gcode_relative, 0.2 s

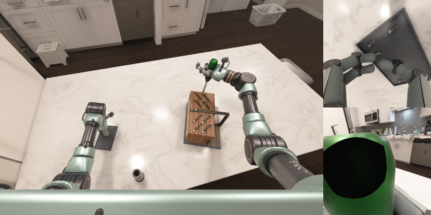R 707 -182 312, 56 83 -3, 83 -56 -2, 0, tips 0 6 137, 12 -31 60, -12 -31 61. L 471 347 19, -1 22 -98, -70 -70 -15, 6, tips 0 12 130, 12 -11 131, -12 -11 131. Base. Head 0 56. Camera 126 -1 785, 56 0 -83, 0 -100 0

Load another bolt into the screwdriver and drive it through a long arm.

T1 G91 G1 X-0.2 Y-1.4 Z-1.7
T2 G91 G1 X0.0 Y0.0 Z0.0 A0.0 B0.0 C0.0 S6.0
